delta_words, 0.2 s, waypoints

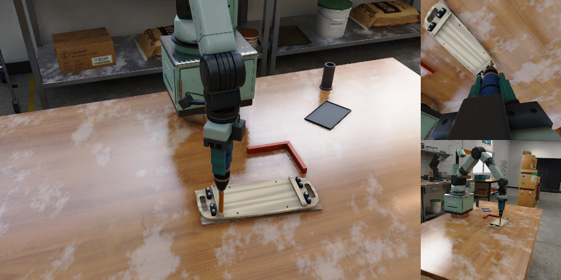R 28 598 729, 2 100 0, -34 1 -94, 36. Camera 1541, 0 59 81, 100 0 0

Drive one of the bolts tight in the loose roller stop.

R down 2 tipaway 0 close 9
